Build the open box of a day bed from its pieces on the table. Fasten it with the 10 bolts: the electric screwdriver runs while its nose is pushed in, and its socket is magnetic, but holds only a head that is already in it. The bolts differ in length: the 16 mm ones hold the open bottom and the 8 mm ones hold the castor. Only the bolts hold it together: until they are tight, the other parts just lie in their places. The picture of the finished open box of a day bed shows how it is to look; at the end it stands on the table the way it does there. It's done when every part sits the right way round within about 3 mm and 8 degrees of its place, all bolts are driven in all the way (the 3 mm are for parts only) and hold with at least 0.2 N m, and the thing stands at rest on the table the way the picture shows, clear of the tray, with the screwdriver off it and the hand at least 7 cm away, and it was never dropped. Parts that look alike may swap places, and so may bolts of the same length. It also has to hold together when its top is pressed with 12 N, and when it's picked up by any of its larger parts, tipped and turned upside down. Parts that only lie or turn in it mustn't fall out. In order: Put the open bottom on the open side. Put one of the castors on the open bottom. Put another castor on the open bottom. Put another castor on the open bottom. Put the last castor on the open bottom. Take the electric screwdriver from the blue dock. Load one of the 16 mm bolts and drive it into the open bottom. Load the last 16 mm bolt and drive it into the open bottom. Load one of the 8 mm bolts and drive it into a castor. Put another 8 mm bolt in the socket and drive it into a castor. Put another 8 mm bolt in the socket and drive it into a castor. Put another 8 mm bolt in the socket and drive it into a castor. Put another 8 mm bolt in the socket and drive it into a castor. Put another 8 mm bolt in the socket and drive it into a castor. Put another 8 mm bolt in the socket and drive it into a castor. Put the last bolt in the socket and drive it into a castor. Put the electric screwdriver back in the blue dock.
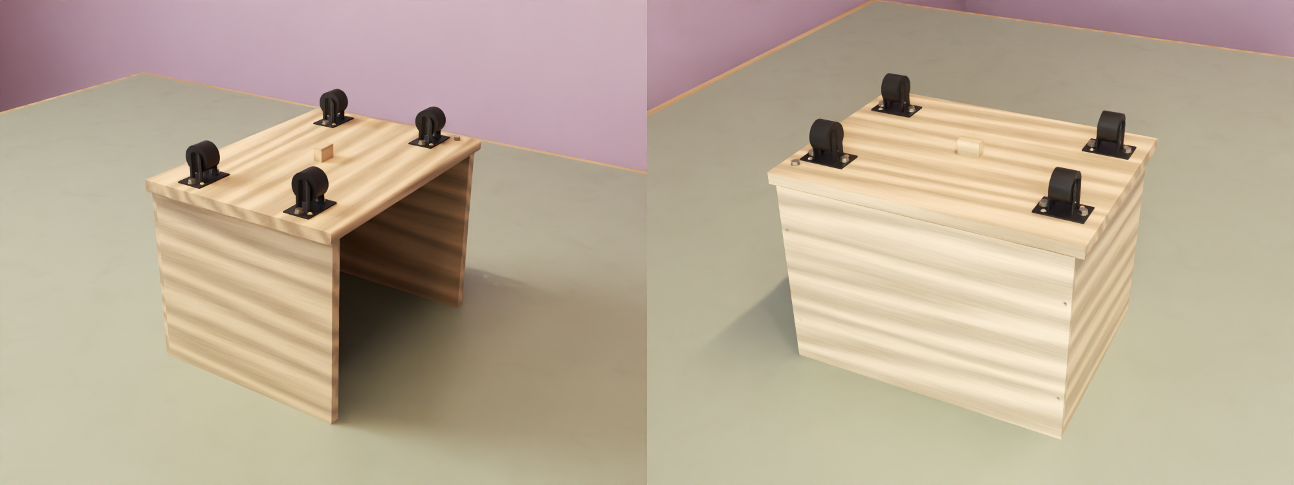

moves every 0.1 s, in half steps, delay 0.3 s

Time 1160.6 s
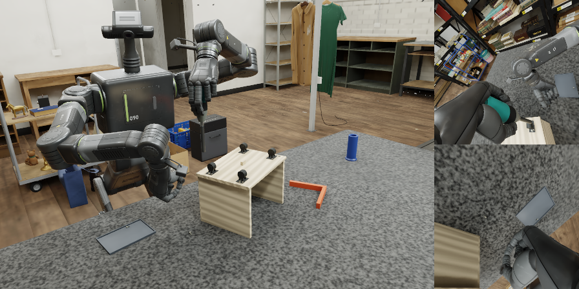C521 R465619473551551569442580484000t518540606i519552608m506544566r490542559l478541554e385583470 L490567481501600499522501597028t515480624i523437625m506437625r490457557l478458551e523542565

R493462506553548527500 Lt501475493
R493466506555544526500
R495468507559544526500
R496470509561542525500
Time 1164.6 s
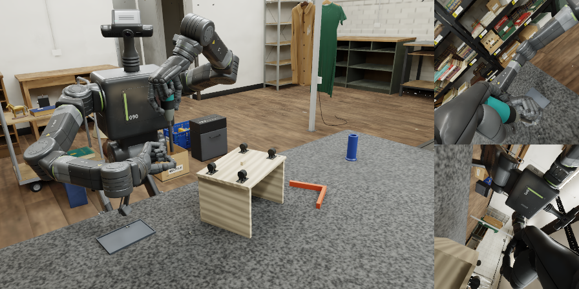C521 R466596473586519546454493589000t518540606i519552608m506544566r490542559l478541554e374591471 L470564471500600497588501548028t515480624i523437625m506437625r490457557l478458551e505544547

hold
hold
hold
hold
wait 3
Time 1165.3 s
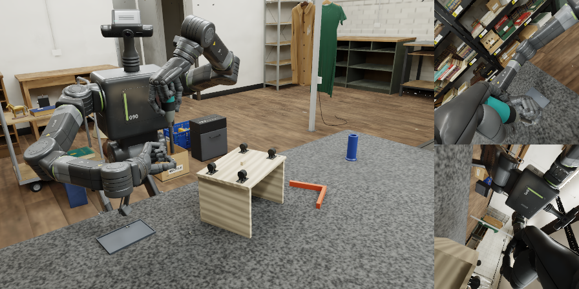C521 R466596473586519546454492589000t518540606i519552608m506544566r490542559l478541554e374591471 L470565471500600497588501548028t515480624i523437625m506437625r490457557l478458551e505545547

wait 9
Lt501475493
hold
hold
hold
L499498504
L499504504
L499508504
L499510504
L497508505
L499504504
hold
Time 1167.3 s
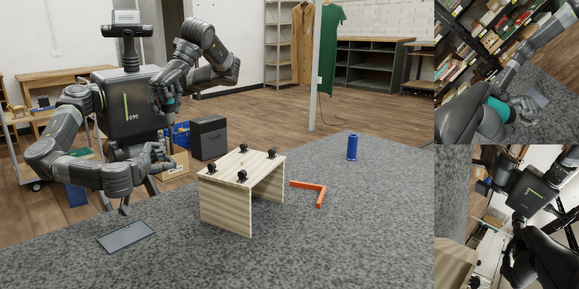C521 R466596473586519546454492589000t518540606i519552608m506544566r490542559l478541554e374591471 L470566471500600497588501548028t515480624i523437625m506437625r490457557l478458551e506545547

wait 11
Rt500503499i501495497
Rt500504499m500500501 L502496508
Rr500500501l500500501 L503498512
Ri501495496m500500502 L503500514
L503500514
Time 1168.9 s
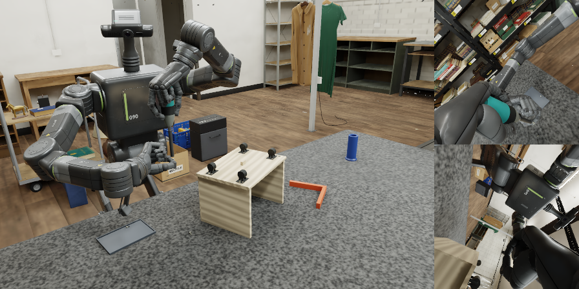C521 R466596473586519546454492589000t518540606i519552608m506544566r490542559l478541554e374591471 L469568471500600497588501548028t515480624i523437625m506437625r490457557l478458551e506547547

Rr500500501 L502502510
Rt500503499i501495497m500500501l501499501 L501502504
hold
Rm500500501r500500501 L498500500
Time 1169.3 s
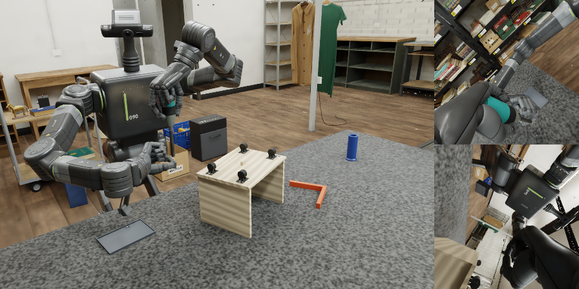C521 R466596473586519546454492589000t517540607i519552608m506544568r490541560l478541555e374591471 L470568472500600497588501548028t515480624i523437625m506437625r490457557l478458551e508547548

Rm500500501 L498502502
L500504502
Rm500500501 L500502502
L500500502
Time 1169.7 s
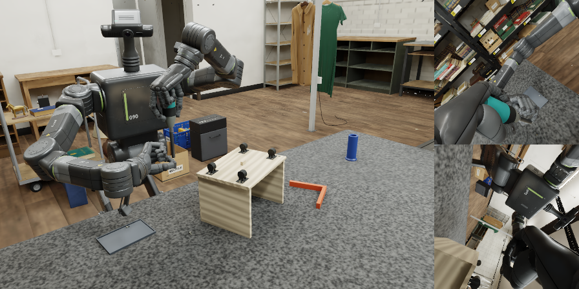C521 R466596473586519546454492589000t517540607i519552608m507544569r490541561l479540556e374591471 L470569472500600497588501548028t515480624i523437625m506437625r490457557l478458551e508548548

L498500502
L498502502
L499502504
L501494504
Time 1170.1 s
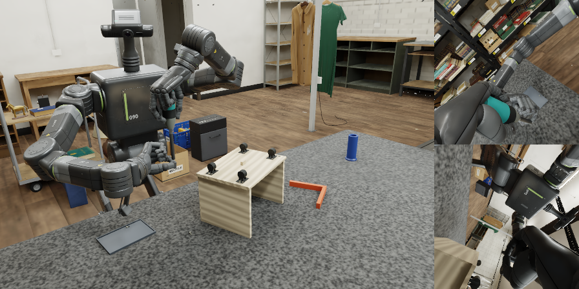C521 R466597473586519546454492589000t517540607i519552608m507544570r490541562l479540556e374591471 L470570472500600497588501548028t515480624i523437625m506437625r490457557l478458551e508549548

hold
hold
hold
hold
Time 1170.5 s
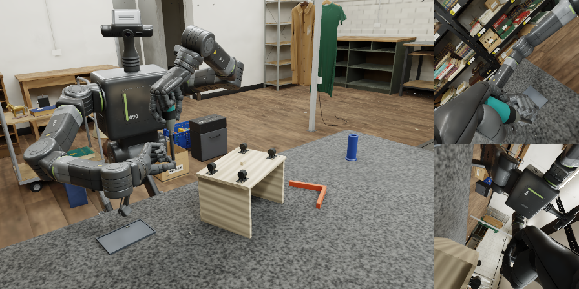C521 R466597473586519546454492589000t518540607i519552608m507544570r490541562l479540556e374591471 L470571472500600498588501548028t515480624i523437625m506437625r490457557l478458551e508549548

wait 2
L499496504
L499498504
L501500504498490500500
L500498502498478500500
L500498502498470500500
L500496502500466500500t500475493
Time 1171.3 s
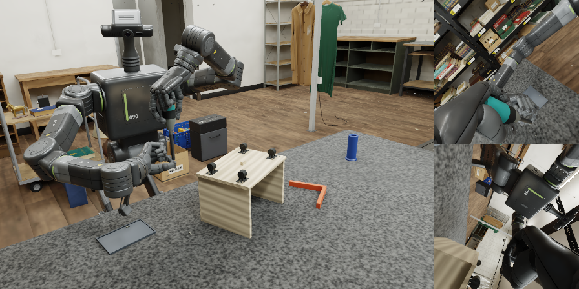C521 R466596473586519546454492589000t518540607i519552608m507544570r490541562l479540556e374591471 L470571472500600498588501548028t515480624i523437625m506437625r490457557l478458551e508549548

L500496502500466500500
Rt500503498i501495496 L500496500498466500500
Rt500504498 L500498500498466500500
Rt500505498i501494496m500500499 L500498502498466500500
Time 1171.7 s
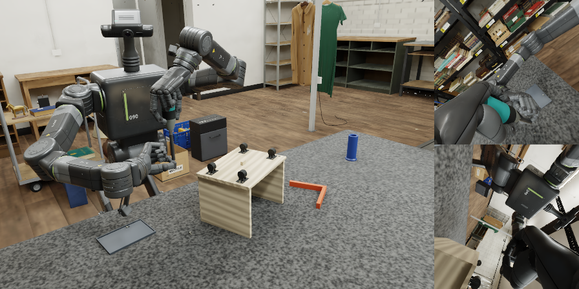C521 R466597473586519546454492589000t518540607i519552608m507544570r490541562l479540556e374591471 L470571473501600498578501562028t515480624i523437625m506437625r490457557l478458551e511549550

Rt500506497i501494495r500500499 L501498504498468500500e507484513
Rl500500499e504500499 L501496504498470500500
Rt500503499i501496497 L501496504498484500500e501490506
Rl501500500e501514494 L501504504500504500500
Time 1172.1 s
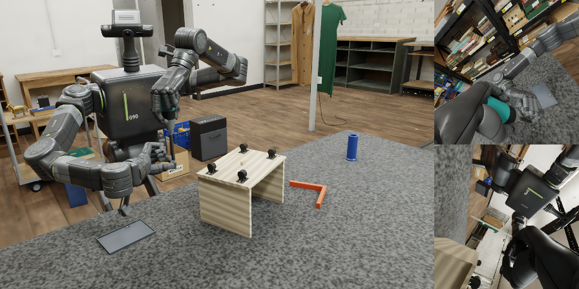C521 R466597473586519546454492589000t518539607i519552608m507544569r490541562l479540556e374591471 L469571474501600498562501579028t515480624i523437625m506437625r490457557l478458551e513547552

Rm500500501r500500501 L502490500498514500500e498496498
Rl500500501 L501502504t501475493i499511496
Rl500500501
hold
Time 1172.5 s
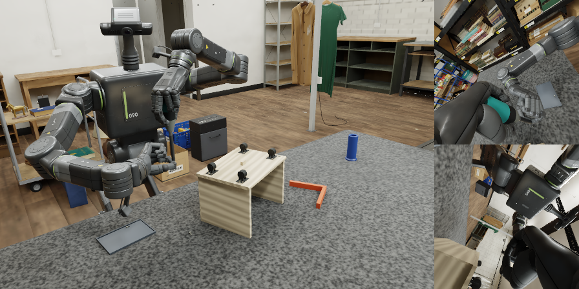C521 R466596473587519546454493589000t518540607i519552608m507544569r490541561l479540555e374589472 L469570475502600498553501585028t514480624i523437625m506437625r490457557l478458551e514545553

hold
hold
L500496502
Rt499503499 L500494502
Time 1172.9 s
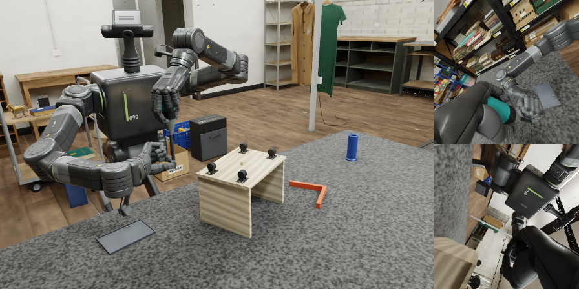C521 R466596473586519546454493589000t518540607i519552608m507544570r490541562l479540556e374591471 L469571475501600498556501583028t515480624i524437625m506437625r490457557l478458551e514545553

hold
hold
L499494504
hold
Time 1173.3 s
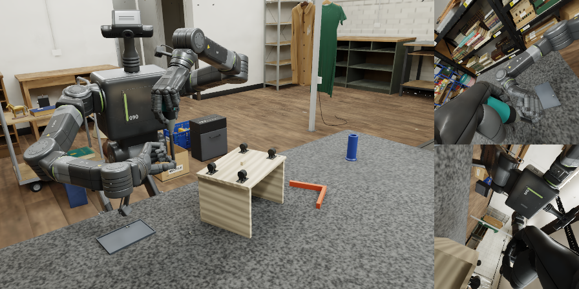C521 R466597473586519546454492589000t518540607i519552608m507544570r490541562l479540556e374591471 L469571474501600498556501583028t515480624i524437625m506437625r490457557l478458551e514545553

Rt500503499
hold
L501494504
L501492504
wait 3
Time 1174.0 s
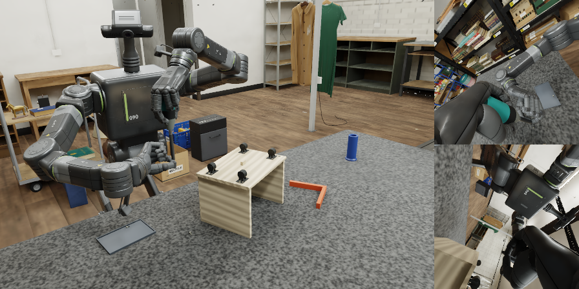C521 R466596473586519546454492589000t517540606i519552608m507544570r490541562l479540556e374591471 L469571475501600498556501583028t515480624i524437625m506437625r490457557l478458551e514545553

hold
hold
hold
Lt502475493
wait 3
Rt501503499
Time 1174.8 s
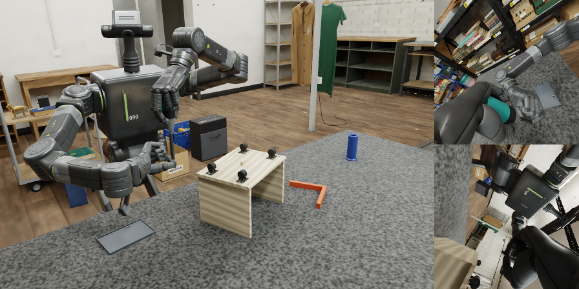C521 R466596473586519546454492589000t517540606i519552608m507544570r490541562l479540556e374591471 L469571475501600498556501583028t515480624i524437625m506437625r490457557l478458551e514545553

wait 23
Li497512496
hold
Rt502503499
hold
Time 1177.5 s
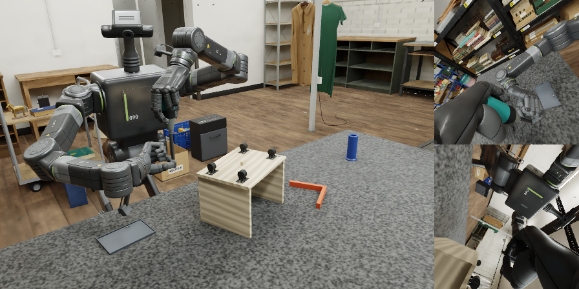C521 R466596473586519546454492589000t517540606i519552608m507544570r490541562l479540556e374591471 L469571475501600498556501583028t515480624i524437625m506437625r490457557l478458551e514545553

Li499512496
hold
Ri501495496
Rt500504498i501494496
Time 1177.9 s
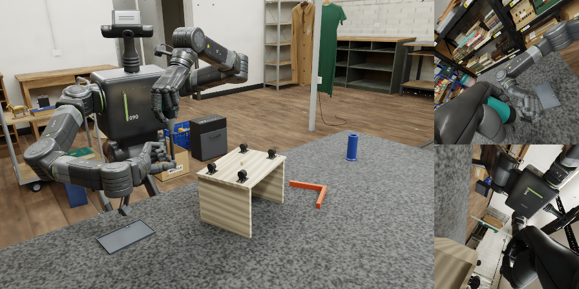C521 R466596473586519546454492589000t518540607i519552608m507544570r490541562l479540556e374591471 L469571475501600498556501583028t515480624i523437625m506437625r490457557l478458551e514545553

Rt500505498m500500499r500500499l500500499 Lt501475493
Ri501493495
Rt501506497
Rt501507497i502492495m500500499r500500499
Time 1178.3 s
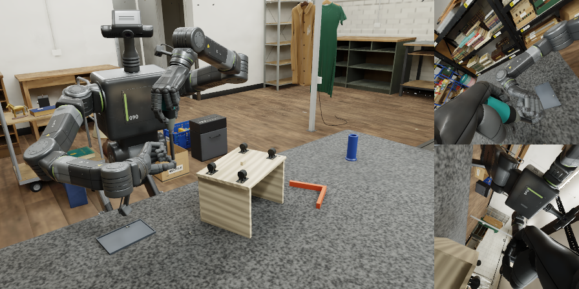C521 R466596473586519546454492589000t518540607i519552608m507544570r490541562l479540556e374591471 L469570475501600498556501583028t515480624i523437625m506437625r490457557l478458551e514545553

Ri502492494l501501499
Rt501508496i502491494m500500498r500501499
Ri502490493r500501499l500501499
Rt501509495r500501498l500500499
Rt501510495i502489492m500501499l500500499
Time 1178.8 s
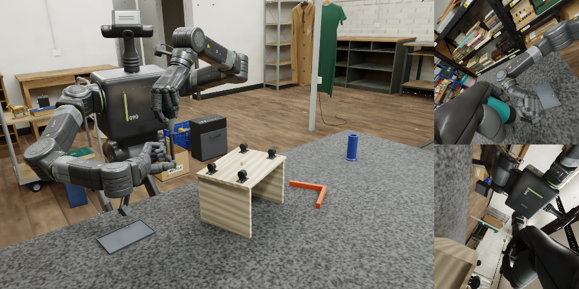C521 R466596473586519546454492589000t518540607i519552608m507544568r490541560l479540555e374591471 L469570475501600498556501583028t515480624i523437625m506437625r490457557l478458551e514545553

Rm500501499
Rt501511494i502488491m500501498r500500499l500501499
hold
Rt502512493i503487490r500500499
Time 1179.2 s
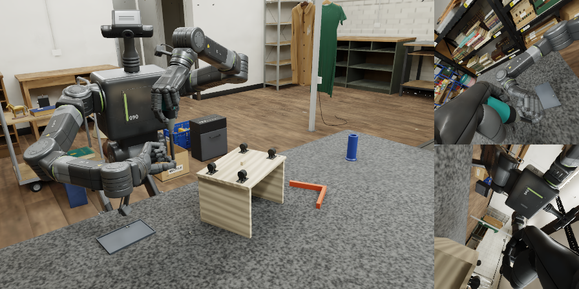C521 R466596473586519546454492589000t518540607i520552608m507544566r490542559l478541553e374591471 L469571475501600498556501583028t515480624i523437625m506437625r490457557l478458551e514545553

Rt502513493m500500499r500501499l500500499
Rt502513492
Rt502514492i503486489m500500499r500501499
Rl500500499
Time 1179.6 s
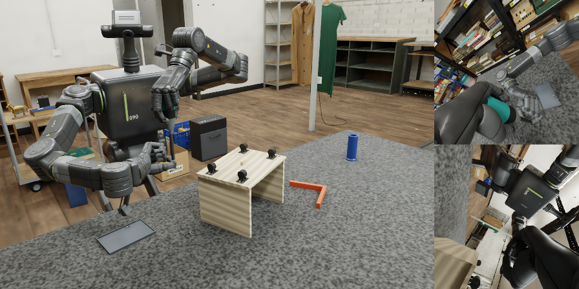C521 R466596473586519546454492589000t518540606i519552608m507545565r490542558l478541553e374591471 L469570475501600497556501583028t515480624i523437625m506437625r490457557l478458551e514545553

Rm500500499r499500499
hold
Rt502512494i503488491r500500499 L500496502
Rt501505498i501494497
Rt500499500i501500500r501500500
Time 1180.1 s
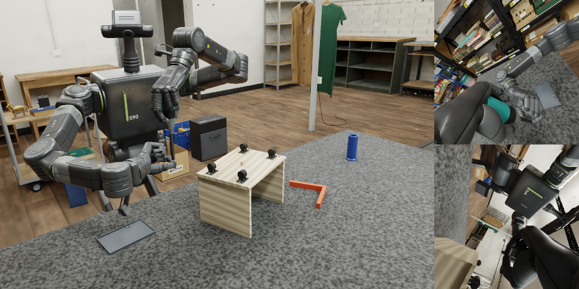C521 R466596473586519546454492589000t518540607i519552608m507545563r490543557l478541551e374591471 L469570475501600498556501583028t515480624i523437625m506437625r490457557l478458551e514545553

Ri500501500
Rt500498500i500502500
Rt500497500i499503500
Rt500495500i499506500m500500501r500500501l500500501
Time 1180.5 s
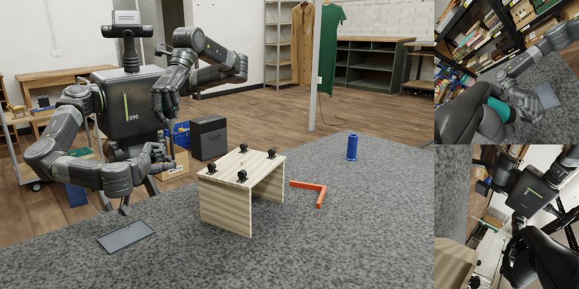C521 R466596473586519546454492589000t518540607i520552608m507545563r490543556l478541551e374591471 L469571474501600498556501583028t515480624i523437625m506437625r490457557l478458551e514545553

Rt500495500m500499505r500499504l500500503
Rt500497500m500498507r499499503l500499503
Rt499500500m500499507r499498506l501498505
Rt500501500m499500506l501499503
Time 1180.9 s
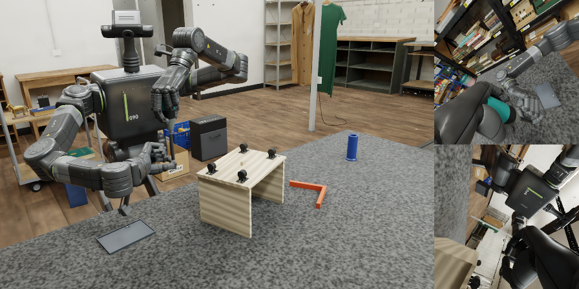C521 R466596473586519546454492589000t518536607i519556608m507545563r491543556l478541551e374591471 L469571474501600498556501583028t515480624i524437625m506437625r490457557l478458551e514545553

Rr500499505l500500503
Rr500500502l500500502
R500502502m500500501r500500502 L501490504
R498506502m500500501l501500501 L501482504
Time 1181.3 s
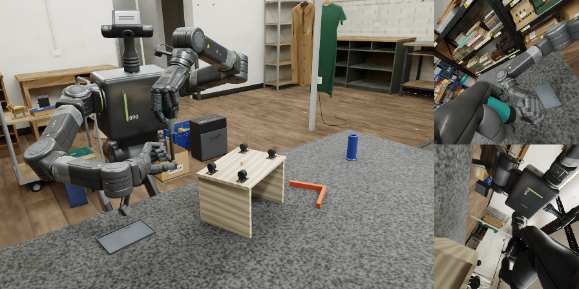C521 R466596473586519546454492589002t517534607i518559608m507543571r490541563l478540556e374591471 L469571474501600497556501583028t515480624i524437625m506437625r490457557l478458551e514545553

R494514501l501500501 L511474502500496500500
R489522496 L526472498502490500500
R484532493 L560478493502476500500
R484536493l500499501 L591490486500464500500
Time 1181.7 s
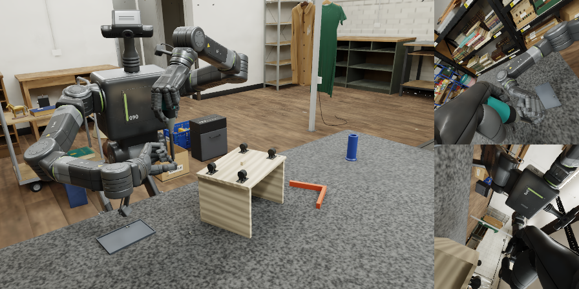C521 R466597473586519546454492589002t518535607i518559608m506543574r490540565l478540558e374592471 L469570474501600497556501583028t515480624i524437625m506437625r490457557l478458551e514545553

R489528496 L615498482498456500500
L619502483498456500500
L619504483500456500500e517496519
R499496504 L617504484500456500500
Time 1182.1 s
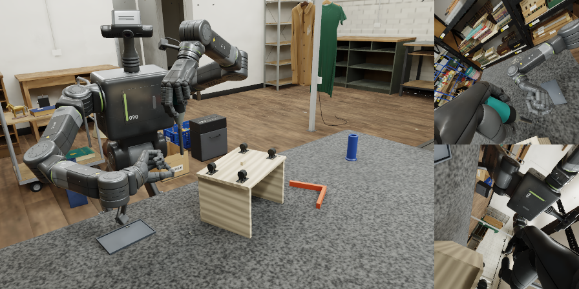C521 R463603471586519546454492589002t518535607i518559608m506543574r490540566l479539559e373594472 L478566473502600499544501590028t515480624i524437625m506437625r490457557l478458551e515543555

L619502483500456498500
L615504484500458498500
L593516487500466498500
L560530493500478500500
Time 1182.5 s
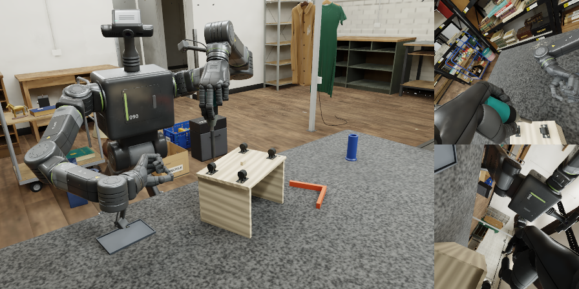C521 R463604471587519546454493589002t518535607i518559608m506543574r490540566l479539560e373594472 L500568471501600499516501599028t515480624i524437625m506437625r490457557l478458551e519543559

L526538498500490500500
L509536502
L499528504e510512506
Re504502499 L497522505
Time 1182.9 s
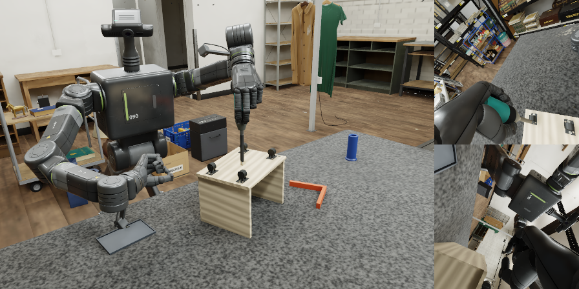C521 R463605471586519546454492589002t518535607i518559608m506543574r490540566l479539560e373594472 L517572468502600500493501600028t515480624i524437625m506437625r490457557l478458551e520544559

L499512504
hold
L499498504
hold
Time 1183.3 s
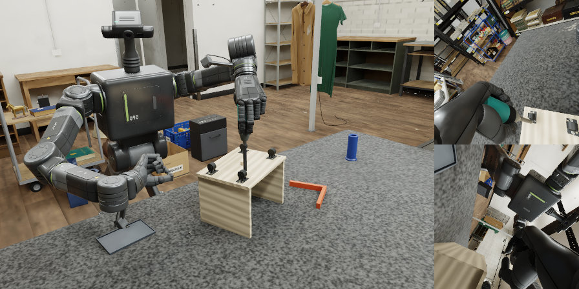C521 R463605471586519546454492589002t518535607i518559608m506543574r490540566l479539560e372595472 L518579469502600500492500600028t515480624i524437625m506437625r490457557l478458551e522547561

hold
hold
hold
hold
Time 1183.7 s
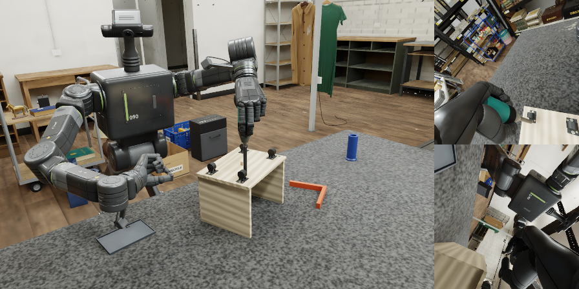C521 R463605471586519546454492589002t518535607i518559608m506543574r490540566l479539560e373594472 L518579468502600500492501600028t515480624i524437625m506437625r490457557l478458551e522547561

hold
hold
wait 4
L498496502
L496498499
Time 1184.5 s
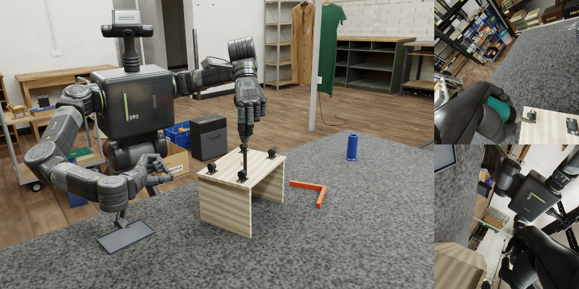C521 R463605471586519546454492589002t518535607i518559608m506543574r490540566l479539560e373594472 L518579468502600500492501600028t515480624i524437625m506437625r490457557l478458551e522547561

L495500497
hold
hold
hold
hold
